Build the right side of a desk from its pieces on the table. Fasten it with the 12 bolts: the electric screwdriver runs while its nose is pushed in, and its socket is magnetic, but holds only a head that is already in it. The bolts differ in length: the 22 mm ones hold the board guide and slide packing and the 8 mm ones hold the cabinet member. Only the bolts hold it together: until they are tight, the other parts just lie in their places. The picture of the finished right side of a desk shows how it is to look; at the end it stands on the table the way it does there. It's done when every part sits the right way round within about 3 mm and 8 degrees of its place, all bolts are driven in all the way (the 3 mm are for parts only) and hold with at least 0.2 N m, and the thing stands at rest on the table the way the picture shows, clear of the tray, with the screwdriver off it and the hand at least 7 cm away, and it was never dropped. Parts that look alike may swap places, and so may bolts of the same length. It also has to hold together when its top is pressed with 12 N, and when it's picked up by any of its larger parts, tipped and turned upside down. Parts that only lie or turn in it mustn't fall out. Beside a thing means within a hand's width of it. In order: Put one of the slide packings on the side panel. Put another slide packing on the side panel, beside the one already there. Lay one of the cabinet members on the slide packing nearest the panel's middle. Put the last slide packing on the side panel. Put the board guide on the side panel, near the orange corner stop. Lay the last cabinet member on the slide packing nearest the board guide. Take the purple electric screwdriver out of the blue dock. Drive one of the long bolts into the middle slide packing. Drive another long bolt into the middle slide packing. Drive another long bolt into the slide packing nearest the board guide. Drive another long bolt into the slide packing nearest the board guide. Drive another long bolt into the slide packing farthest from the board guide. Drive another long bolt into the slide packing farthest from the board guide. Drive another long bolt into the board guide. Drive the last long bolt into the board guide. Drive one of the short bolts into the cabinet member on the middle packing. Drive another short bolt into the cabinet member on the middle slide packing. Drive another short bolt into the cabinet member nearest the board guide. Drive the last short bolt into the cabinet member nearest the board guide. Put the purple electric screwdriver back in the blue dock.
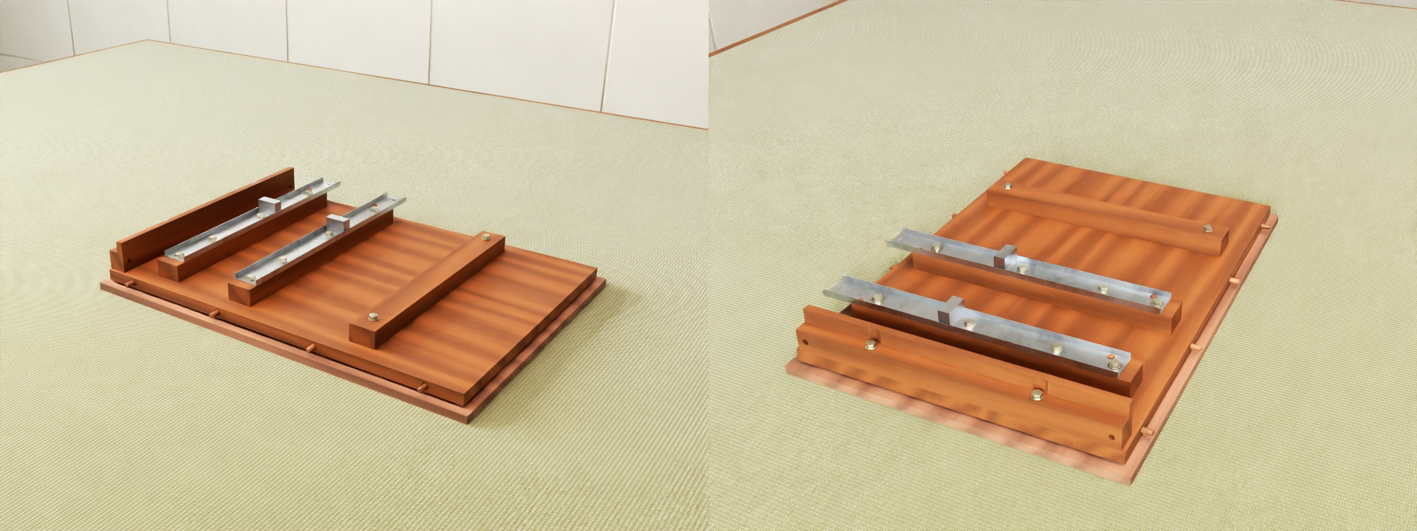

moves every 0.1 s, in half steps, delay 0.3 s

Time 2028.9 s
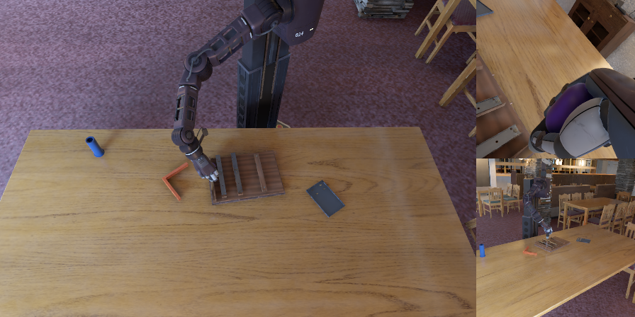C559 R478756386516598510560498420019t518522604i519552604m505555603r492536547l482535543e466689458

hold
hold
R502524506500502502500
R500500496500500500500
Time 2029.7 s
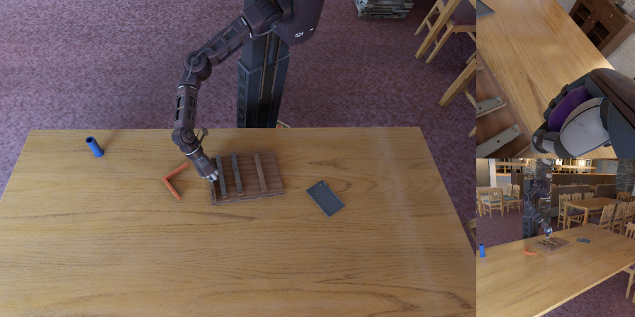C559 R478756386517598511560498420016t518523604i519549604m505554604r491537547l482535543e466688459

Rt500529488
R502506498t499525490i499494497
R502502498t498522492i499495498m499490496
Rt499515496i500497499m499493498
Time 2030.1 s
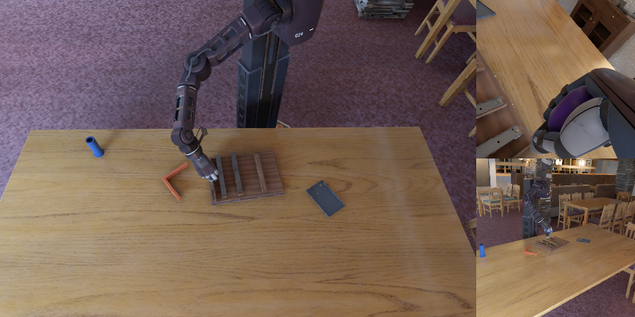C559 R478756386517598511561499421016t518524604i519549604m505555604r491537547l482535543e466688459

Rt501505499i500499500m500498499
Rt500499500i500501500m501501500
R502502502t500497500i500503500m500504500
Rt499497500i500504500m500504500
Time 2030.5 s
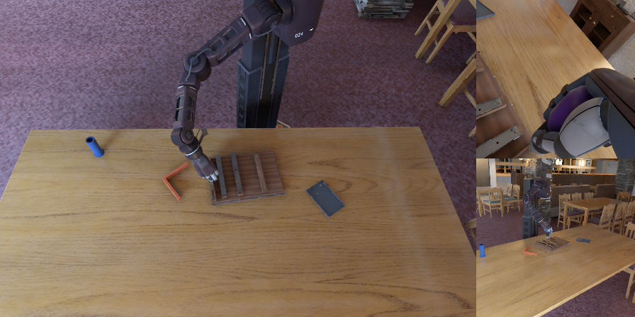C559 R478755385517598511561499420017t518522604i519549604m505555604r491536547l482535543e466688459

hold
Rm500499500
Rm500499500
Rt497497500i500505501m500502501r500500502l500499502
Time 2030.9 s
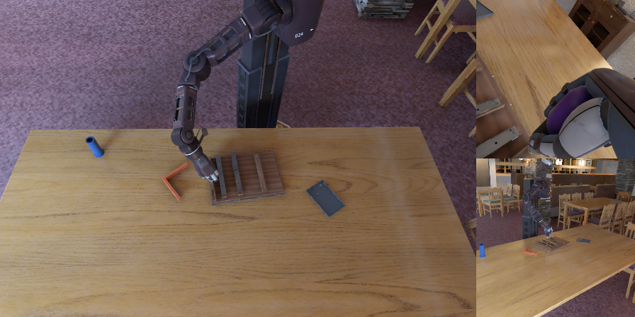C559 R478755385516598510560498420025t518518604i519553604m505559604r492536547l482535543e465688459

R502504504t495497500i500507501m500504501r500498506l500499504
Rt494497500i500506501r500498505
Rt495499500i500504501r500498508
Rt496499499m500501500r500499508l500500501
R502504502498500504500t498500500m500501500r500500506l500500501
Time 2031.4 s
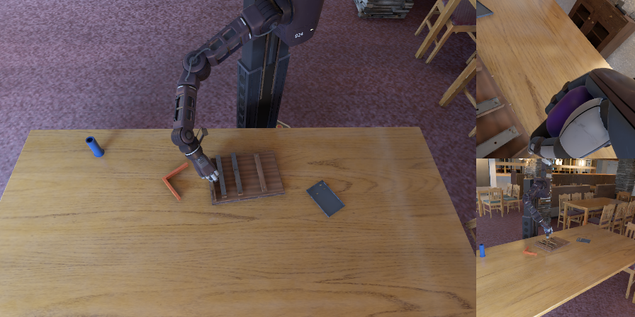C559 R478755385516598510560498420032t515516605i519559605m505561605r492535550l482534546e465688459

R502504502496500506500i500501500r500500504l500500501
R502502502496500506500t500501500l500500501
R500502502496500506500r500500502l500500501
Rt501502500r500501500l501499502
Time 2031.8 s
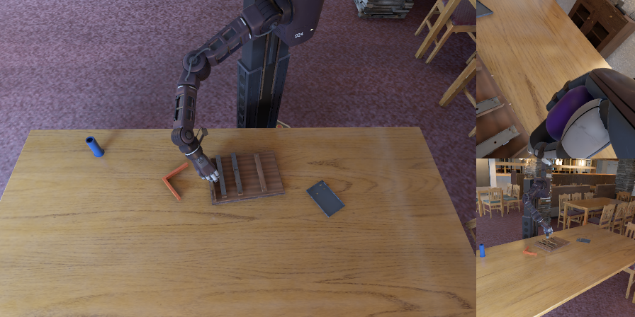C559 R478755385515598509560498420035t510514604i519562606m505562605r492534558l482534547e465687459

Rr500501499
Rt501502500r500500496
Rt501502500i500498500m500499500
Rt502507499i500495499m500496499
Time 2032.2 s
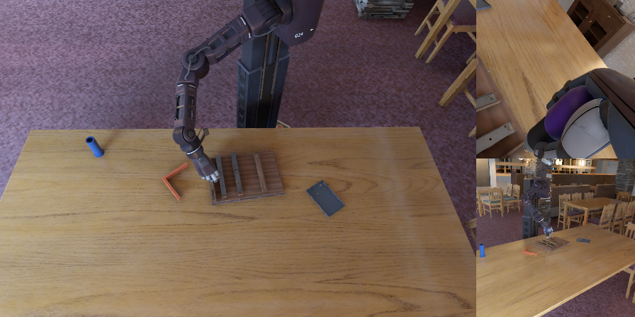C559 R477755385512599507560498420035t511515604i519563606m505563605r492534559l482533549e464686460

Rt502514497i500493498m500493498r500500497l500500498
Rt502518496i500492498m500493498l501500498
Rt501512498i500497499m500497499r500500497l501500498
Rt502515497i500498500m500498500l501500498
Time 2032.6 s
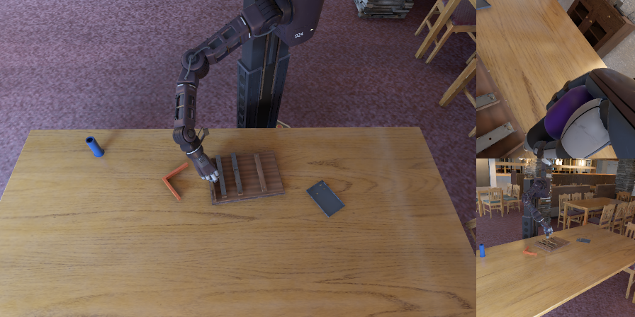C559 R477755385512599507560498420030t512516604i519559605m505560605r492534556l482533550e464686460

Rt502516496i499498500m500498499r500500498
Rt502519495i499495499m499495498r500500498l500500498
Rr500500498l500500498
Ri500495499m500495499r500500498
Rr500500498l500501499
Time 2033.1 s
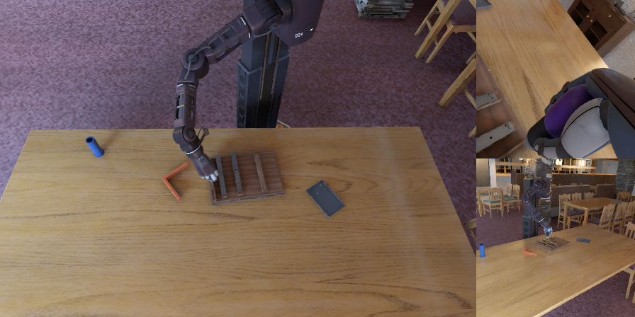C559 R477755385511599507560499420024t513519604i519554604m505556604r492533552l483533546e464686460

Rt501519495r500500498l500501499
Rr500501498
Rl500501499
hold
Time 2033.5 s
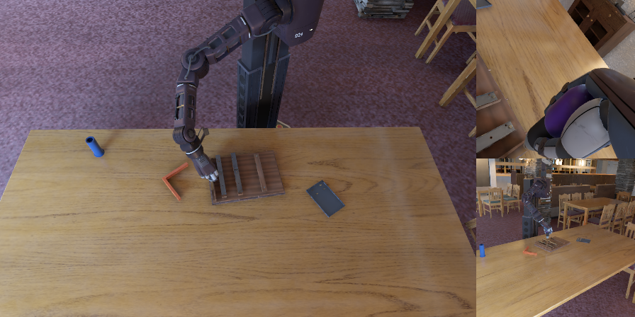C559 R477755385511599507560499420023t513519604i520554604m505555604r492533550l482533544e464686460

Rr500501499
Rl500501499
R506504502500498500500
R506504502500494500500r499501499
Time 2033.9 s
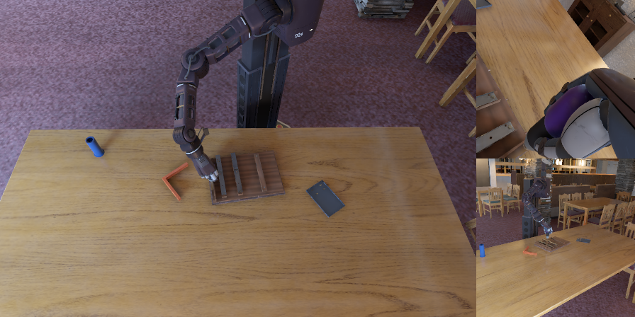C559 R477755385511599507560499420023t512518604i520553604m505555604r492534548l482534543e464686460

R502502502500486498500
R502498504498480498500
R502496504498476498500r500501500
R504494502500478500500
